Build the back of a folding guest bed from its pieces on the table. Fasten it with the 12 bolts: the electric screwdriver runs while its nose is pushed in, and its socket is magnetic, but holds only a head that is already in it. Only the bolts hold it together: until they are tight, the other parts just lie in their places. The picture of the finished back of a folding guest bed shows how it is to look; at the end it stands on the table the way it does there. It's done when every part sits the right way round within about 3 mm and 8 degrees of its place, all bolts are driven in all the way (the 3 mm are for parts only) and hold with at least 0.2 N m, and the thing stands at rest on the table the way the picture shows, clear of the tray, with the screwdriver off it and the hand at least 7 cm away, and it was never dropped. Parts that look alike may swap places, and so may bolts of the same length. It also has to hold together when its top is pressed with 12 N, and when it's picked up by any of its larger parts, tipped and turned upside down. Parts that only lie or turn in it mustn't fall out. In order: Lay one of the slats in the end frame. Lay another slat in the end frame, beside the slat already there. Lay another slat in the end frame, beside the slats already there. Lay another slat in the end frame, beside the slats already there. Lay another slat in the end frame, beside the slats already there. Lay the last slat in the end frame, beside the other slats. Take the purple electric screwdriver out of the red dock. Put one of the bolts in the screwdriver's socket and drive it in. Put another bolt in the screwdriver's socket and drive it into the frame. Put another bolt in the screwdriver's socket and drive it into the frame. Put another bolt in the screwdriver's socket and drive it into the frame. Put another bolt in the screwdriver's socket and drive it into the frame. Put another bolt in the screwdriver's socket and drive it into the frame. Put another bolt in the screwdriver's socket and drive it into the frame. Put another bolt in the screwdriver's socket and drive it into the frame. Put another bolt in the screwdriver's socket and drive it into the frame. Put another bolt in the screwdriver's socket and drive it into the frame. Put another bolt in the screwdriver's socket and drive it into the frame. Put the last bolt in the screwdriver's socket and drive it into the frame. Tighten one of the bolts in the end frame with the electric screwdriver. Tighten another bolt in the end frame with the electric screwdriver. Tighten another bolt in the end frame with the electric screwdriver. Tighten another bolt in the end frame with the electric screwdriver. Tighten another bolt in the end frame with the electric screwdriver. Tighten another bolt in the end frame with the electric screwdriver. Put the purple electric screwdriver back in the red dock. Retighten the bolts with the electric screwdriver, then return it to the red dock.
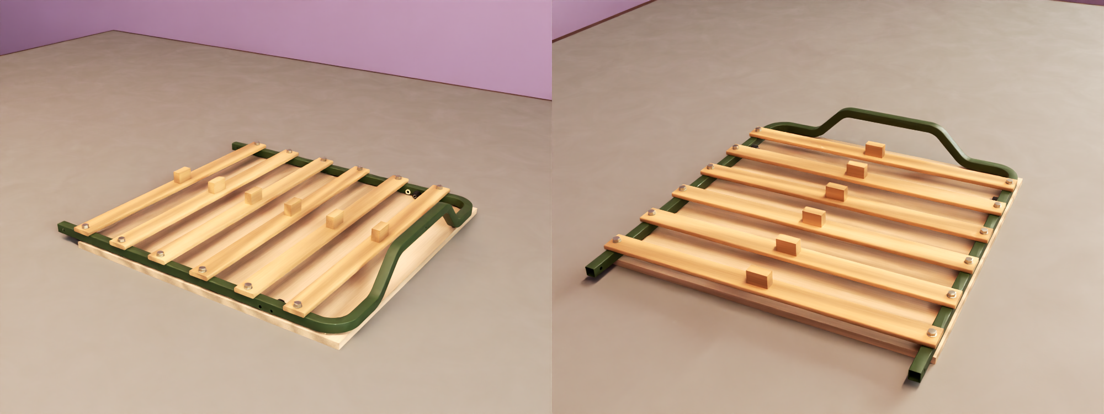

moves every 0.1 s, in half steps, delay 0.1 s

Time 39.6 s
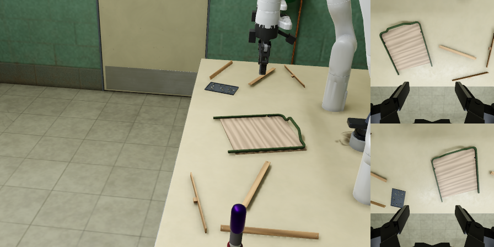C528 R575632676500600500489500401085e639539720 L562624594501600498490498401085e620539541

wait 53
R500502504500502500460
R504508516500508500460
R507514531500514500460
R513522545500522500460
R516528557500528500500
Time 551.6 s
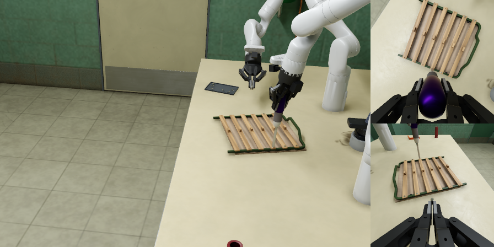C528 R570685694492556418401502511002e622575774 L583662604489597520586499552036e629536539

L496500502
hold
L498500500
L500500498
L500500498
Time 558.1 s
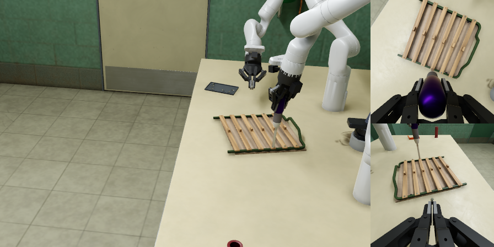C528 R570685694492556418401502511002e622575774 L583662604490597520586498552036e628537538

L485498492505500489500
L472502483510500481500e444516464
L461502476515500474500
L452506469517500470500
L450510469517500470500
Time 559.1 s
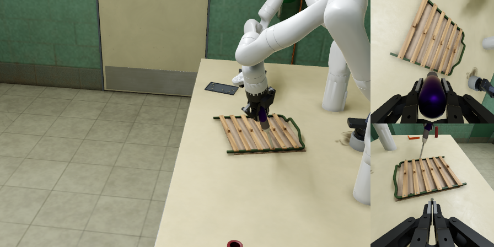C528 R570685694492556418401502510002e622575774 L566666593526587541576455546036e594554516

L496488496
L493478495
L490468497
L492460503
L498452514500500502500
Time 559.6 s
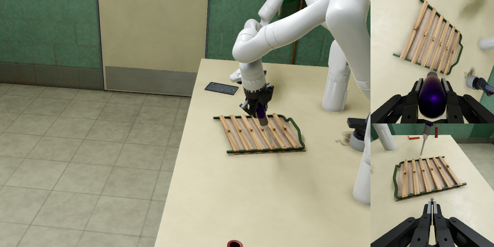C528 R570685694492556418401502511002e622575774 L564662592527586543576453546036e595554515

L502454540503500506500
L507462566503500508500
L507468588503498510500
L507470598505496511500e508488539
L507470600505498513500
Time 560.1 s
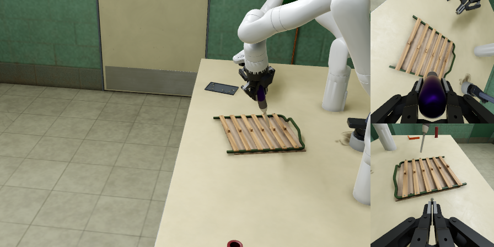C528 R570685694492556418401502510002e622575774 L564651608521587545578457546036e599549521

L507470600505498513500
L507470598505496513500
L506474594507496513500
L502472596507498513500
L503470600505498513500
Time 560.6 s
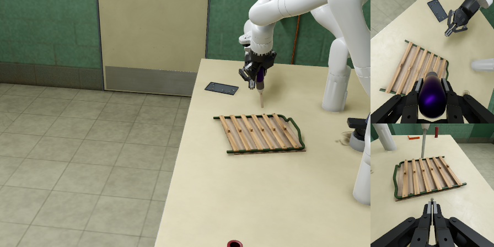C528 R570685694492556418401502510002e622575774 L566644634510586550582464546036e601547534

L503468604505496513500
L503468602505496513500
L503468598506496515500
L506472592505498513500
L506482578505498512500
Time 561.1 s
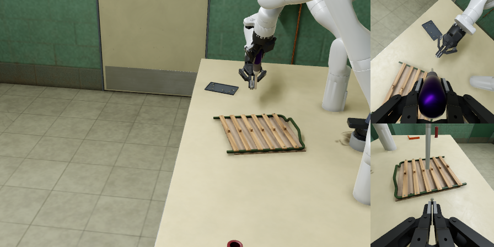C528 R570685694492556418401502510002e622575774 L568636661499585553584472546036e602547550

L502496560505498510500
L500512540
L501520524
L497516508
hold
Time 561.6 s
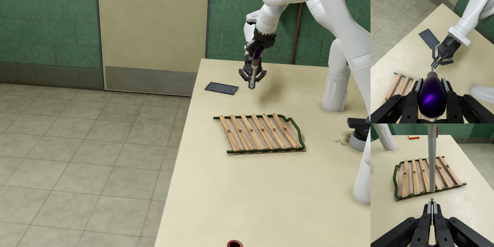C528 R570685694492556418401502511002e622575774 L569637674494583555585476546036e602549561

hold
hold
L500498500
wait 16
L500504502
L502512504
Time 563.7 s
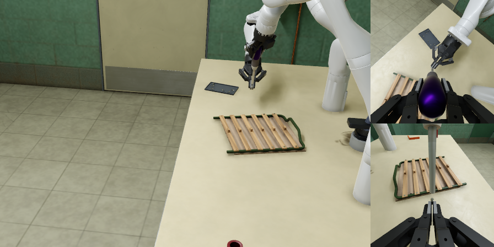C528 R570685694492556418401502511002e622575774 L569638674494583555585476546036e602549561

L503516506
L500512504
L500506502
L500504502
hold
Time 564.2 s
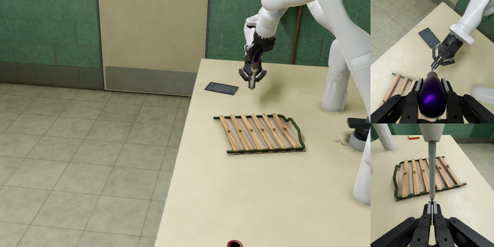C528 R570685694492556418401502511002e622575774 L569641675494583555585476546036e601550562

L500500500
L500500502
L500498502
hold
R500498500 L496498500
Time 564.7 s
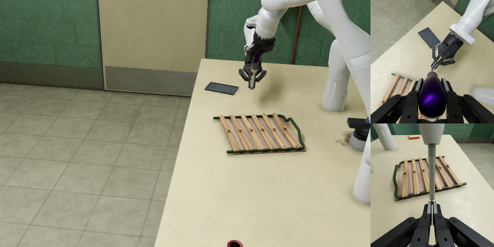C528 R570685694492556418401502511002e622575774 L569642675494583555585476546036e601550563

hold
L496500498
R502500500 L500502496
L502502496
L502500498
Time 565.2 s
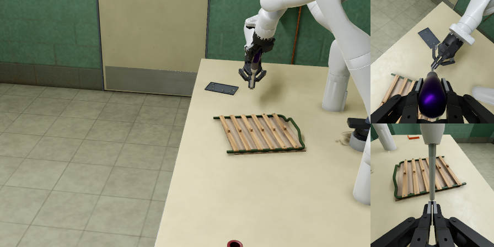C528 R570685694492556418401502511002e622575774 L568642675494583556585475546036e600550562

L502500500
L502500502
L502498504
hold
L500498504
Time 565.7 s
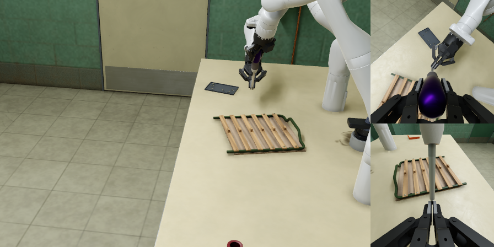C528 R571685694492556418401502510002e622575774 L569642675494583555585475546036e601550563

L498498502
L498500500
hold
L500500498
hold
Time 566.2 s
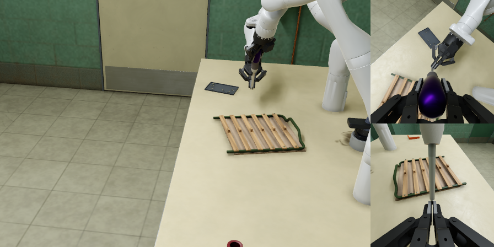C528 R570685694492556418401502511002e623575774 L569642676494583555585475546036e600550563

hold
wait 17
L500500500500496500500
L500500500499484494500
L500500500499472490500
L500500500499468488500
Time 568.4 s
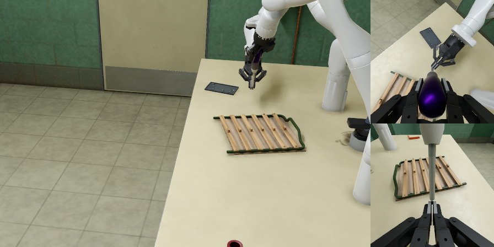C528 R571685694492556418401502511002e622575774 L569642675493583555580473553036e602550563

L500500500499468488500
L500500500499468488500
L500500500499470488500
L500500502499470488500
L498500500497468488500
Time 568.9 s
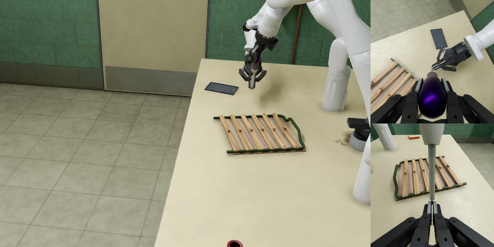C528 R571684694492556418401502510002e622575774 L569642675487585551558465574036e608548567

L500498500497468488500
L500498500499468488500
L498500500499468488500
L500500500499468488500
L500500500499468488500
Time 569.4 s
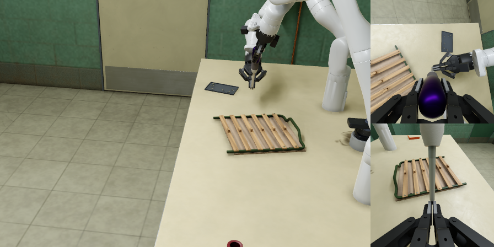C528 R571685694492556418401502511002e622575774 L569642675484588545529461587036e612547573

L498498500497470488500
L500498500497470488500
L500498498499468488500
L500498498499468488500
L500498500497472490500
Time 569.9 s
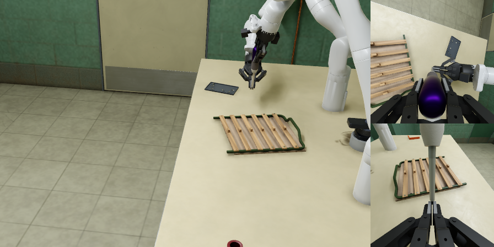C528 R571685694492556418401502510002e622575774 L569642675482590539501460592036e615548577

L500498500497484494500
L498500500
hold
hold
hold
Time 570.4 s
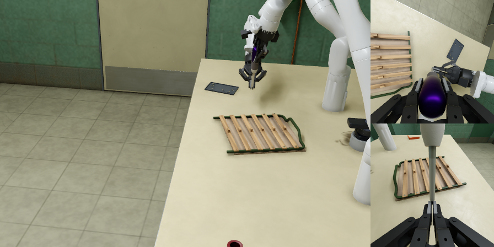C528 R570685694492556418401502511002e623575774 L568642675483592536487462591036e616549580

hold
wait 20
R500500500500500500514
R500500500500500500509
hold
L502496502
